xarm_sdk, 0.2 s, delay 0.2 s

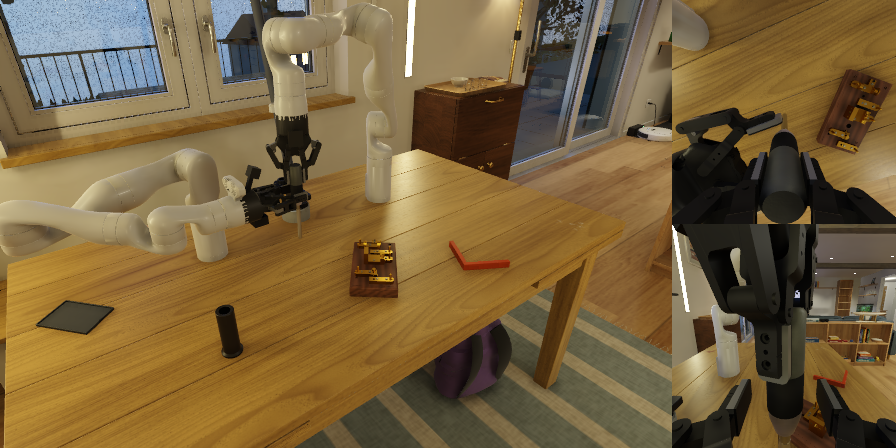R 331 -175 259, -1 100 0, 100 1 0, 60. L 331 -164 309, 1 -2 -100, 36 93 -1, 31. Camera 1186 -616 687, -73 49 -48, 57 82 -3
right.set_servo_cartesian([331.1, -174.6, 259.3, 62.2, -89.7, -151.8])
right.set_gripper_position(600)
left.set_servo_cartesian([331.1, -164.2, 309.1, -179.2, 1.2, 158.9])
left.set_gripper_position(308)

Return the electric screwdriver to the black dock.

right.set_servo_cartesian([331.7, -173.1, 259.9, 57.4, -89.7, -147.0])
right.set_gripper_position(202)
left.set_servo_cartesian([331.1, -164.2, 310.0, -179.2, 1.2, 159.0])
left.set_gripper_position(0)
